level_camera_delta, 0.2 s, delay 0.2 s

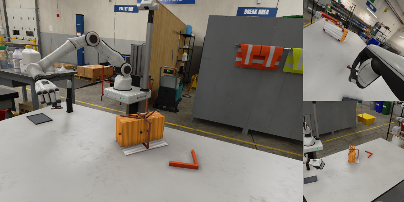R -529 404 974, 30 95 -12, 64 -29 -71, 0, tips 24 55 155, 26 76 157, 9 62 97, -14 58 86, -31 57 78. Base. Camera 503, 3 30 95, 100 -10 0

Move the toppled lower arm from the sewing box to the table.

R426528523496510506500t500503499i500498499m500500500r501500500l501500501 B500500500
